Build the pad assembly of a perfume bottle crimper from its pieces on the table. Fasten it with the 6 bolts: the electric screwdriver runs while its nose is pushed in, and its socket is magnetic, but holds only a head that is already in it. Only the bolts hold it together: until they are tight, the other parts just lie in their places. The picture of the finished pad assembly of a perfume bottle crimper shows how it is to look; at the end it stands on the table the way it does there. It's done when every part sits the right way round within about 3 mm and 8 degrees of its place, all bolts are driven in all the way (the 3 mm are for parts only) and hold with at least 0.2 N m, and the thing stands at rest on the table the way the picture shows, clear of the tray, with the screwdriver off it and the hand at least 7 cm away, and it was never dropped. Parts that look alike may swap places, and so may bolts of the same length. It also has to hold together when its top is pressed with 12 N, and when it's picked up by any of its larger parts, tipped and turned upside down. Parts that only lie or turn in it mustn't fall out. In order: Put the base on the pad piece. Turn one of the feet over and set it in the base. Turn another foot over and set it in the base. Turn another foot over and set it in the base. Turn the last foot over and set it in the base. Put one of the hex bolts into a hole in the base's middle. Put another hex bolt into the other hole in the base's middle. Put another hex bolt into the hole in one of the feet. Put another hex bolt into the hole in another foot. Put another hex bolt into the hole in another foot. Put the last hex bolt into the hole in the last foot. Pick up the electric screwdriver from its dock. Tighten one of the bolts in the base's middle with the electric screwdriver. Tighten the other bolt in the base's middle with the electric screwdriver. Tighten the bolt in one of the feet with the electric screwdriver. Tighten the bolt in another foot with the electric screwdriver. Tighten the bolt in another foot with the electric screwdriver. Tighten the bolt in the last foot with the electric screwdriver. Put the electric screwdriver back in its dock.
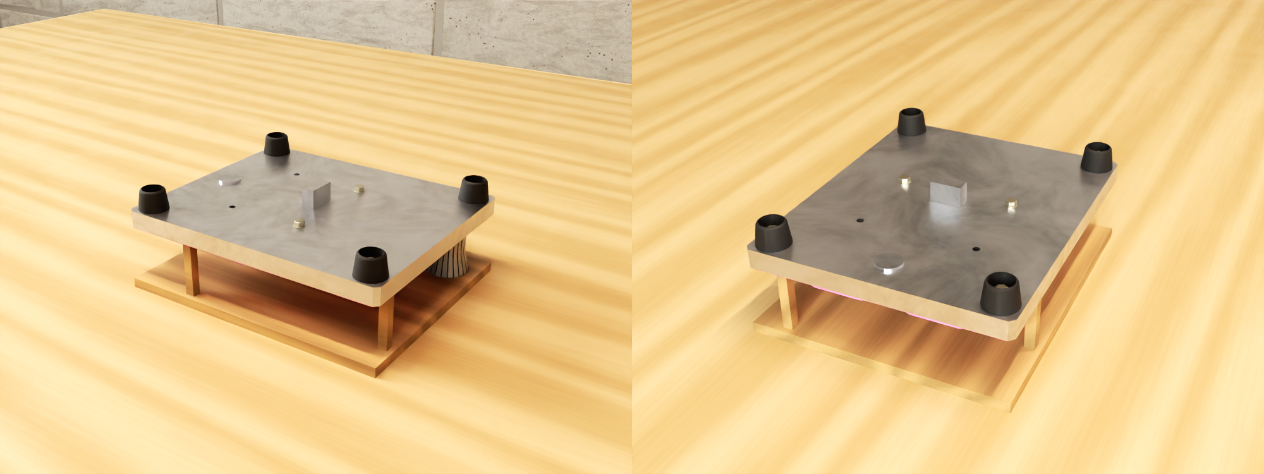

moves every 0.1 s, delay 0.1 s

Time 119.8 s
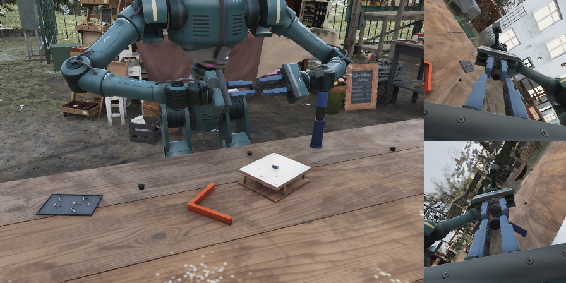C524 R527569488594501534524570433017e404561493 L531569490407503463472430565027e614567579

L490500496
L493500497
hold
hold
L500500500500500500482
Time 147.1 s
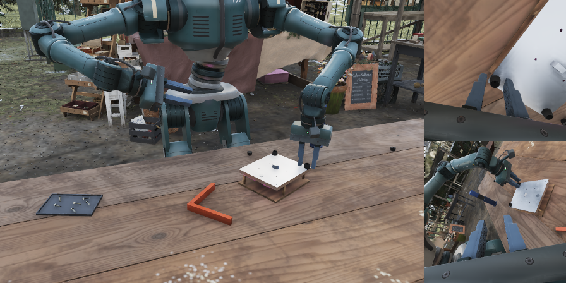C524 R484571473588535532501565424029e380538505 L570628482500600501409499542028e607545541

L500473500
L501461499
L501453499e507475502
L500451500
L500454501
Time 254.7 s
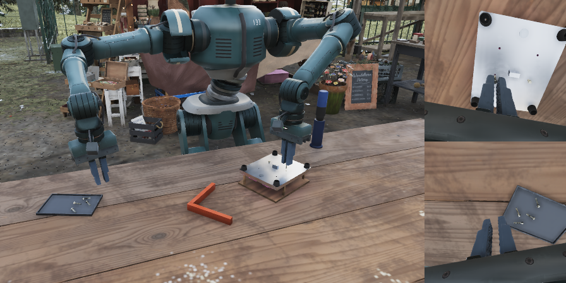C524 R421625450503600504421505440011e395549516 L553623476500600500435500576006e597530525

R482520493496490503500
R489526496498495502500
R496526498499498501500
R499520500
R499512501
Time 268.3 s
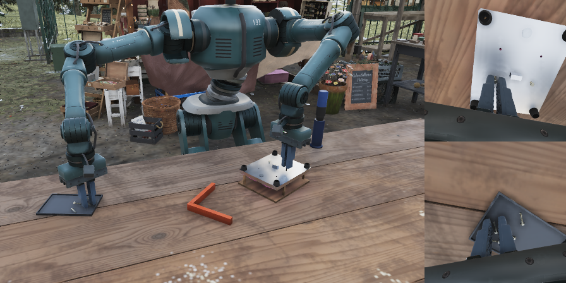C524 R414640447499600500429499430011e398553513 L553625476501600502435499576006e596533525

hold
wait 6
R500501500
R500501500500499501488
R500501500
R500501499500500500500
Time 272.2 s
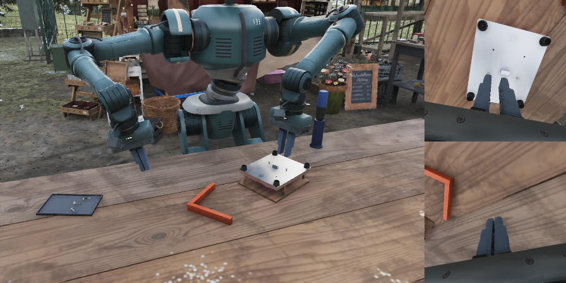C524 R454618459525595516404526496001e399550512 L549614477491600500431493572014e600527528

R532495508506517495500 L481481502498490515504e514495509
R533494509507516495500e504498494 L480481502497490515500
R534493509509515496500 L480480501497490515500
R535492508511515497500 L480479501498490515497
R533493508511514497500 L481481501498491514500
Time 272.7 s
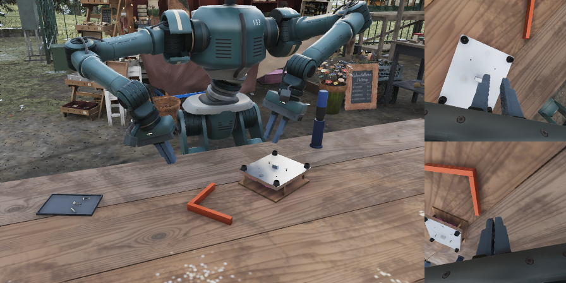C524 R472614463539591518410533529001e401550508 L538603477465593491422476558018e608525532

R533493509511514497500 L483483500498492512500
R533493509512514497500 L486486500498493510500
R533493509512514497500 L490490500499495508500
R533493510512514497500 L493493500499496506500
R533493510512514497500 L496496500
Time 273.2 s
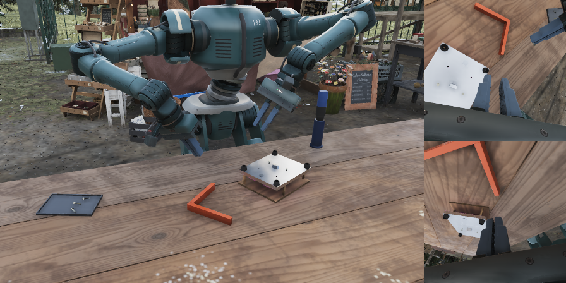C524 R491610468549583525424527558001e407552502 L530595478448583482421461548015e612525535

R531493508511514497500 L499499500500499501504
R531493508511514498500
R532493509512513498500e511500490 L500501500500500500497
R533493509512513497500 L500500500e499499500
R531493508511514497500
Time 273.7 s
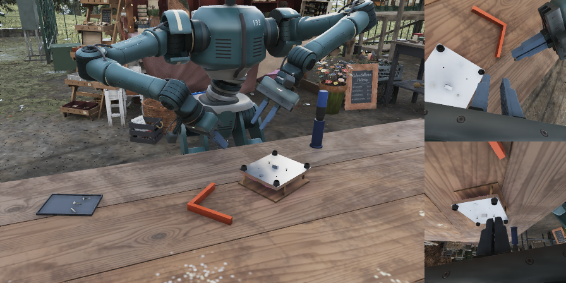C524 R508607473560575529443515581001e413554497 L529594477446582480421459546016e613525536

R527494507510512497500
R523496505509510498500
R518496503506508499500
R511497503504505499500
R506498502502503499500
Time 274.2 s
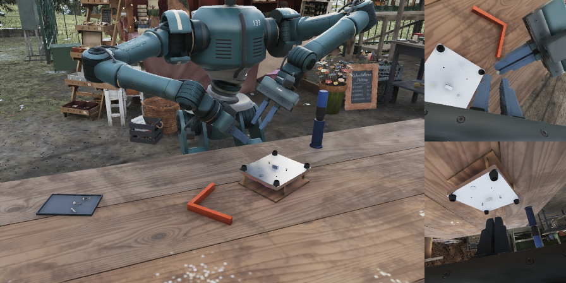C524 R522604476569567527462501592001e418554494 L529594477446582480421459546016e613524536

hold
hold
hold
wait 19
L498503500
L495508499501501501500
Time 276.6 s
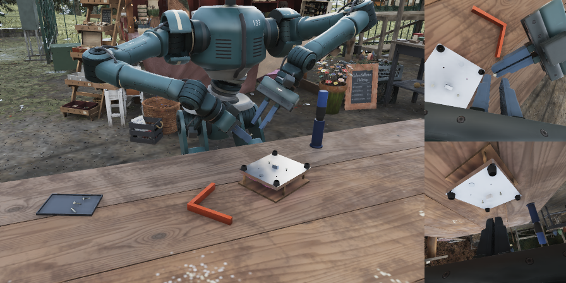C524 R524603476570566527464500593001e418554493 L529594477446582480421459546016e613524536

L493511498
L493511498
L495509498
L496507498
L497504499
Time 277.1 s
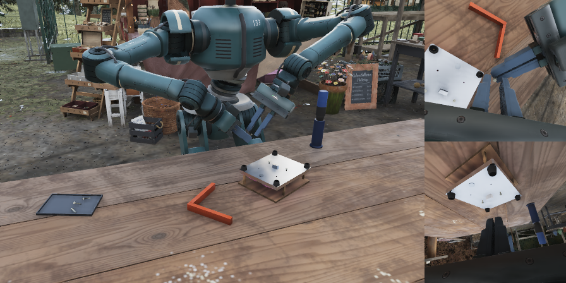C524 R524603476570566527464500593001e418554493 L526599477445582482422458547016e610528533

hold
L500500500
L500500500501501500484
hold
L500500500500500500500
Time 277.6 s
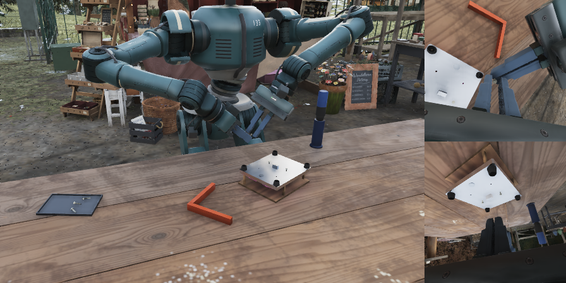C524 R524603476570566527464500593001e418554493 L525600476445582483422458547008e609528532

hold
hold
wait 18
R500501500500500500514
hold
hold
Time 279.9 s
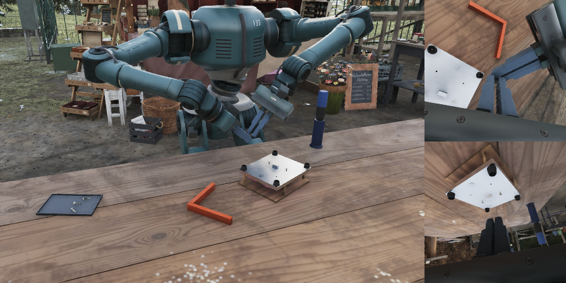C524 R524603476570566527464500593007e418554493 L525600477445582482422458547006e609528532

R501500500
R500500500
R492503497 L505495502500500499500
R482507494500500501500 L512490506500501498500
R470510491500502504500 L516496513501504494500
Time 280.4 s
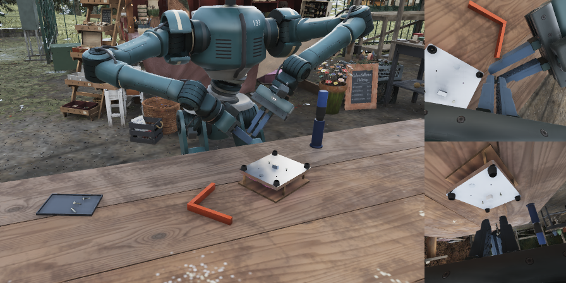C524 R522605475570566527464500593015e416555495 L527598477446582483422459547006e611527534

R458511489499504507503 L516508519502508489500
R450511487499506510500 L516515522502510486500
R449511488499506511497 L515516523502510485500
R449511488499506512500 L516516522502510484500
R449510488499507512500 L518516522502510484500
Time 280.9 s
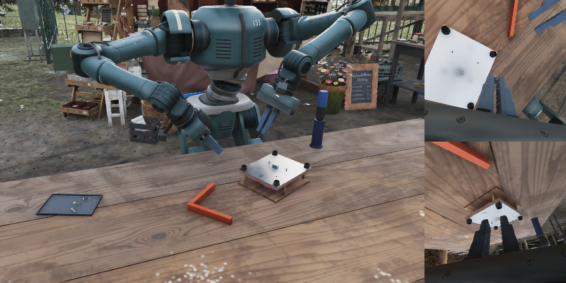C524 R500610470562576521472497596014e407552502 L534603487461592491422472557006e611522535

R448509487498507512500 L518516522502510485500e489487498
R447509487498506512500 L518516522502510485500
R447510487499506512500 L517515521502510485500
R447511487499506512503 L516515520502509486500
R448511488499506512500 L512516516501507489500
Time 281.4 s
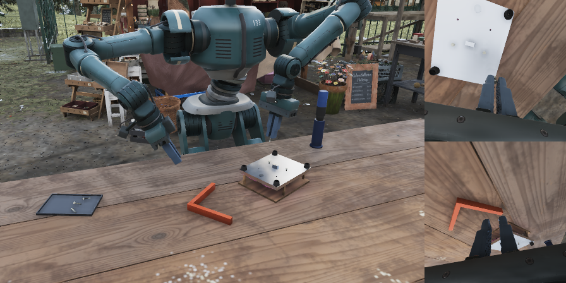C524 R471615463546588512485494599014e398549512 L544611499488599499430492571006e605516534

R450510488499507512496 L509517512501505493500
R449510488499507512500 L505516506501503496500
R447509488498507512500 L502514502
R447508488498506512500 L500508500
R446508488499506512500
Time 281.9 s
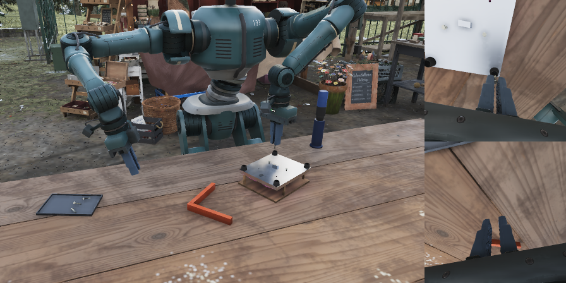C524 R443621457526596505499495600013e394547518 L548620504500600501435499576006e600517531

R448509488499506512500
R449510487499506512503
R457513489499505510500
R466517491499504507497
R478521494499503505500
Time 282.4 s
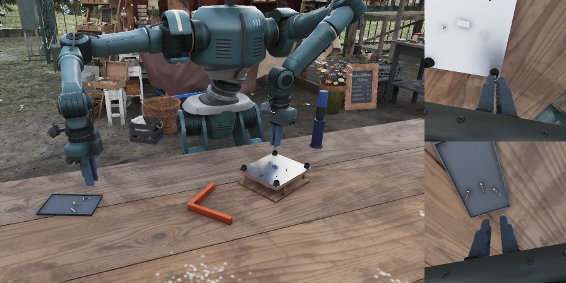C524 R415626451506600502511497599016e394548519 L548621504500600501435499576006e600517531

R488524496499502503500
R495522498
R498518500
R499510500e502499496
R500504500
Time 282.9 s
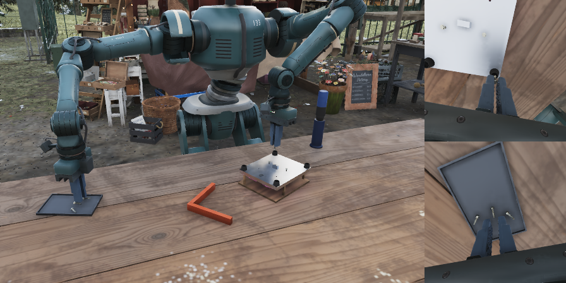C524 R408638449501600501514498599012e396550515 L548621504500600501435499576006e600517531

hold
hold
hold
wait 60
R500502500 L500502500
R499505499500501501500 L501504500502500499500
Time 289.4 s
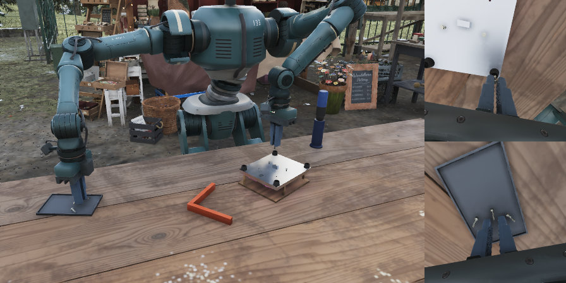C524 R408638449501600501514499599012e396550515 L548621504500600501435499576006e600517531

R499507499 L501505500502500498500
R499507499500501500488 L500505500502500498500
L500504499
L500503499
hold
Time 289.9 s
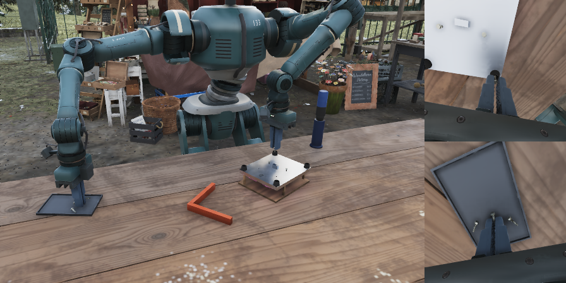C524 R407641448501600501515499599002e397551514 L549623504502600504435499576006e599520529

L501501499
hold
hold
L500500501
R500501500
hold
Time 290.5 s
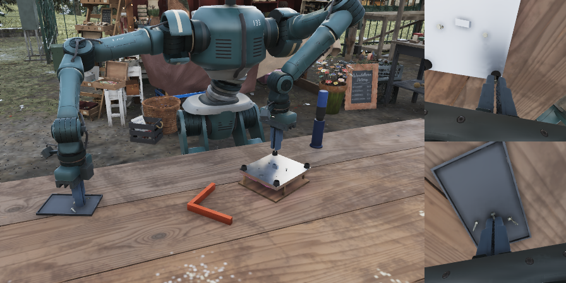C524 R408641448501600501515499599001e397551514 L549623503502600504435499576006e599520529

hold
hold
hold
L500501500
hold
L500501500
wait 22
L500501500
L499502500
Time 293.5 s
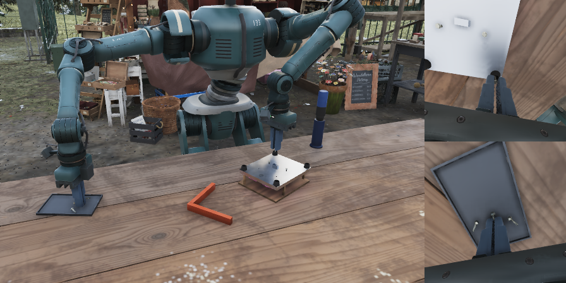C524 R408641448501600501515499599001e397551514 L549624504502600504435499576006e599520529

L499504501
L500504501
L500503500
L500502500
hold
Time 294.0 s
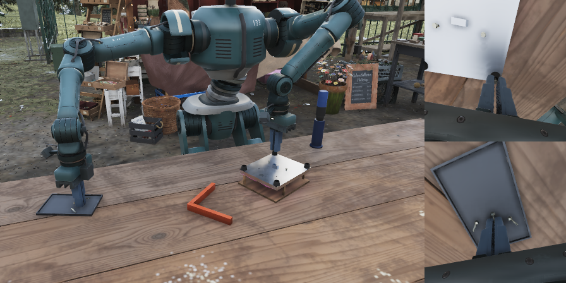C524 R408641448501600501515499599001e397551514 L549625504502600504435499576006e598521529

hold
hold
hold
hold
hold
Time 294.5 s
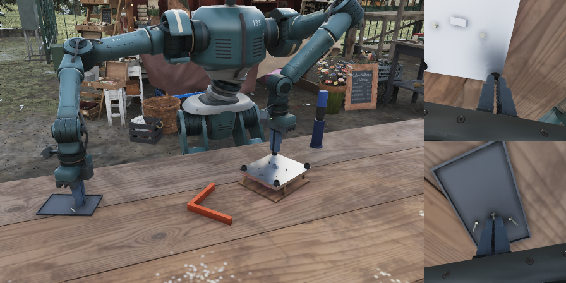C524 R408641448501600501515499599001e397551514 L549626504502600504435499576006e598521529

hold
hold
hold
hold
hold
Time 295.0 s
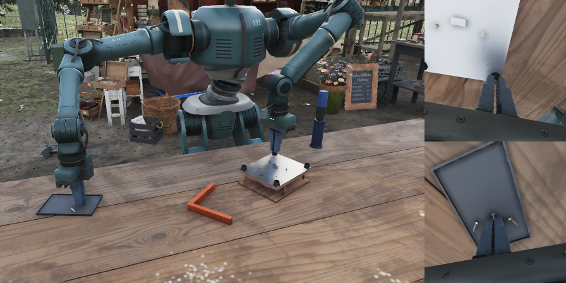C524 R408641448501600501515499599001e397551514 L549626504502600504435499576006e598521529

hold
hold
hold
hold
hold
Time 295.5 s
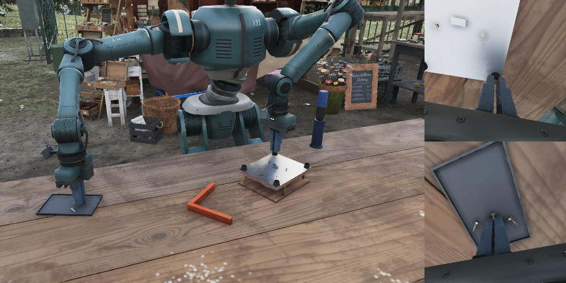C524 R408641448501600501515499599001e397551514 L549626504502600504435499576006e598521529

hold
hold
hold
hold
hold
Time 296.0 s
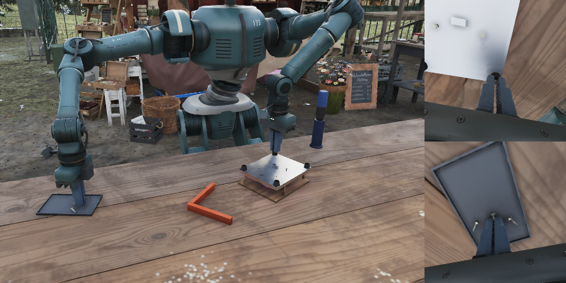C524 R408641448501600501515499599001e397551514 L549626504502600504435499576006e598521529

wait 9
R500500500 L500500500500500500514
R500494500 L500500500500500500508
R500484499
R503471500500498500500
R506461501499494499500
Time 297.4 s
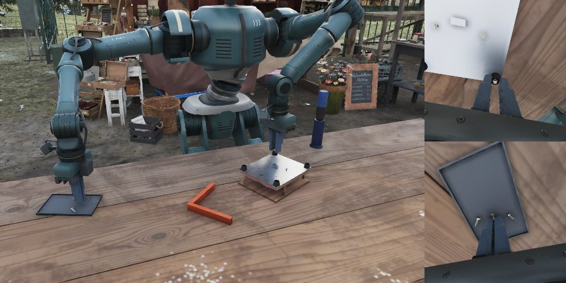C524 R408636448501600501515499599001e396550515 L549626504502600504435499576014e598521529

R512466502499490497500
R517480503499485496500
R520491504498482496500 L500494499
R520495504497482496500 L500484499
R520496505497482496500 L496477495499498504500
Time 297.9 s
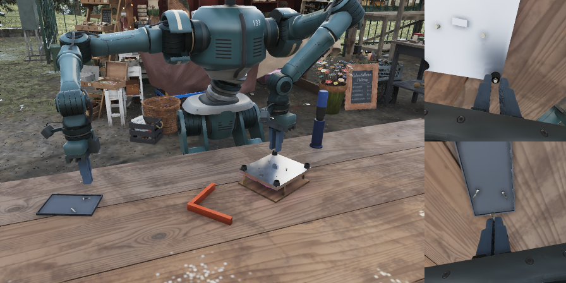C524 R416624450506600498490502599001e393547520 L549624504502600504435499576014e599521529

R520497506498482495500 L490475489498494509500
R521498505498482495500 L487477484498492512500
R521497504498482496500 L485479481498491514500
R521497504497483496500 L484481480497490514500e512503506
R521497505497482496500 L484481478497490514504
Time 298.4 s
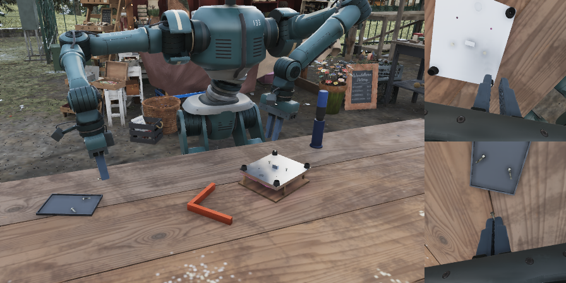C524 R427622452515599498458509590001e392546521 L543611496483599499427488567014e605518533

R520497505498482496500 L484480478497490515500
R520497505498482495500 L485481478497490515500
R521497505498482495500 L485481479497490515500
R520496505498483496500 L485481480497490514500
R521496505497482496500 L487482481497491512500
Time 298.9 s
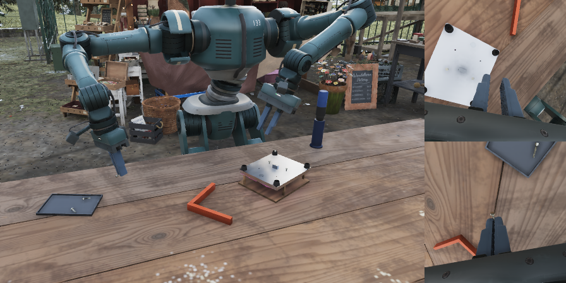C524 R438620455524597499431517570001e393547521 L534600485458590489421470554018e611522535

R520496505497482496500 L489485484498493510500
R520497505498483496500 L491489488498495508503
R520497506498482496500 L494493492499497506500
R520497506498482495500 L497496496499498504496
R520497505498482495500
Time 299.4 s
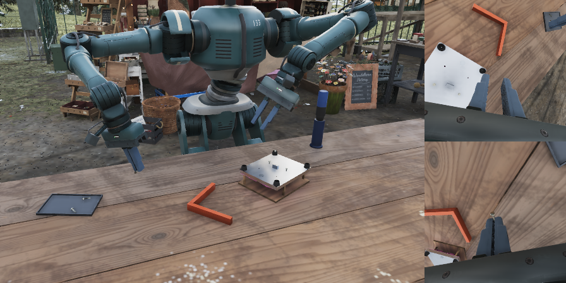C524 R451618458531595505412527540001e394548518 L529594478446582481422459547017e613525536

R519497505497482496500 L500500500500500500500
R520496506497482496500
R520495506497483496500e505498492
R520496505498483496500
R520496505497483496500
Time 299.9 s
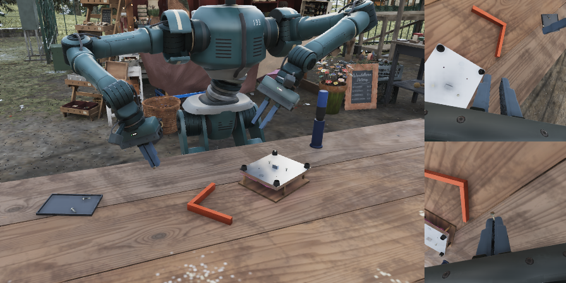C524 R461616460535593510407534510001e396548515 L529594478446582481422459547016e613525536

R520497505496483495500
R520497505494483494500 L500500500
R520497504492484494500
R520497504492485494500
R520496505491485493500
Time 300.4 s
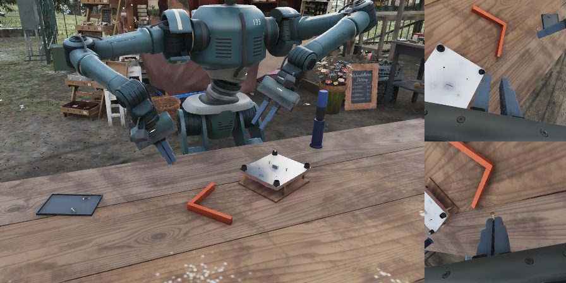C524 R472614463540591512412542477001e399549511 L529594478446582481422459547016e613525536

R520496505491485493500
R520496504491486493500
R520496504491486493500
R520496505491485493500
R520496505491485493500
